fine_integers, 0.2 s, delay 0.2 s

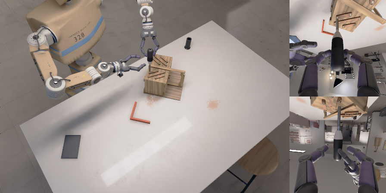R 488 14 1074, 50 84 -21, -86 51 0, 50, tips 0 -34 146, 0 33 146. L 517 73 1096, 40 -47 -79, 75 66 -2, 28, tips 0 22 145, 0 -23 146. Base. Camera 996 -780 2135, -28 47 -84, 85 52 0
48842,1406,107400,-9100,15999,7446,4998,0,-3370,14588,0,3288,14644,51657,7281,109638,10252,23001,-3763,2791,0,2193,14515,0,-2257,14606,0,0,0

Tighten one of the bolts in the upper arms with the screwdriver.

49933,3368,106964,-9099,16003,7453,5050,0,-3397,14592,0,3326,14650,51744,7184,109737,10151,23047,-3731,1294,0,-509,13310,0,1746,12496,-2,-8,0
